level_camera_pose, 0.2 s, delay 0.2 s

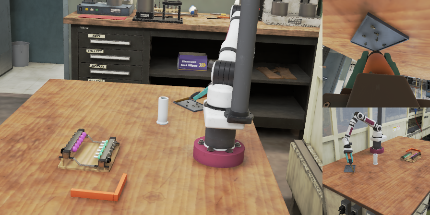R 190 595 1976, -61 65 46, -48 16 -86, 32. Camera 652, 1 31 95, 100 -5 0
R548649744439565546452516414032

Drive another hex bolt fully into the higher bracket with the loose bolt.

R547649744431564535437471428000
